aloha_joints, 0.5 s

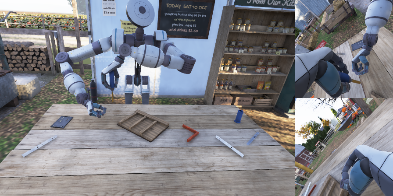R joints 41 72 -56 109 46 13 100, 614 -251 103, 19 96 -20, 97 -22 -14, 0, tips 24 50 133, 28 66 135, 9 55 82. L joints 104 17 -77 106 71 -72 8, 612 -203 313, 13 12 -98, -22 97 9, 22, tips 22 -30 153, 34 -73 154, 9 -71 155. Torso joints 479. Base. Camera 1712 -74 750, -90 10 -43, 8 100 5
[1.810, 0.293, -1.344, 1.849, 1.239, -1.261, 0.132, 0.18, 0.022, -0.030, 0.153, 0.034, -0.073, 0.154, 0.009, -0.071, 0.155, 0.716, 1.249, -0.980, 1.896, 0.808, 0.233, 1.749, 0.00, 0.024, 0.050, 0.133, 0.028, 0.066, 0.135, 0.009, 0.055, 0.082, 0.479, 0.000, 0.000, 0.000]

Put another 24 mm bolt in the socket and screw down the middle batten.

[1.808, 0.295, -1.345, 1.850, 1.239, -1.260, 0.132, 0.06, 0.023, -0.056, 0.146, 0.031, -0.058, 0.148, 0.008, -0.062, 0.151, 0.640, 1.168, -0.912, 1.909, 0.824, 0.405, 1.802, 0.00, 0.025, 0.052, 0.132, 0.028, 0.064, 0.135, 0.009, 0.056, 0.082, 0.480, 0.000, 0.000, 0.000]
